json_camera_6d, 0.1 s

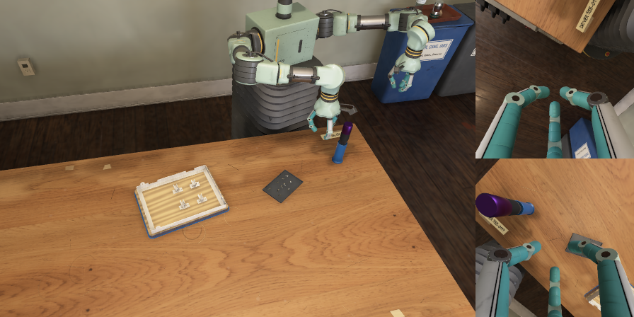R 326 -107 1384, 5 70 71, -81 44 -39, 50, tips 0 -33 146, 29 16 146, -29 16 147. L 681 -305 1540, -2 68 73, -94 -25 21, 20, tips 0 18 146, 16 -9 147, -15 -9 147. Base. Camera 1165, 2 -68 -73
{"right": {"position": [0.326, -0.107, 1.384], "rotation": [0.588, 0.552, -0.590, -0.807, 0.445, -0.388], "gripper": 0.050, "thumb": [0.000, -0.033, 0.146], "index": [0.029, 0.016, 0.146], "middle": [-0.029, 0.016, 0.147]}, "left": {"position": [0.681, -0.305, 1.540], "rotation": [-0.329, 0.689, -0.646, -0.944, -0.254, 0.210], "gripper": 0.020, "thumb": [0.000, 0.018, 0.146], "index": [0.016, -0.009, 0.147], "middle": [-0.015, -0.009, 0.147]}, "base": [0.000, 0.000, 0.000]}

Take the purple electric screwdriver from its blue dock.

{"right": {"position": [0.383, -0.139, 1.398], "rotation": [0.360, 0.668, -0.651, -0.933, 0.270, -0.238], "gripper": 0.058, "thumb": [0.000, -0.037, 0.146], "index": [0.032, 0.019, 0.147], "middle": [-0.033, 0.019, 0.147]}, "left": {"position": [0.681, -0.305, 1.540], "rotation": [-0.329, 0.689, -0.646, -0.944, -0.254, 0.210], "gripper": 0.020, "thumb": [0.000, 0.018, 0.146], "index": [0.016, -0.009, 0.147], "middle": [-0.015, -0.009, 0.147]}, "base": [0.000, 0.000, 0.000]}
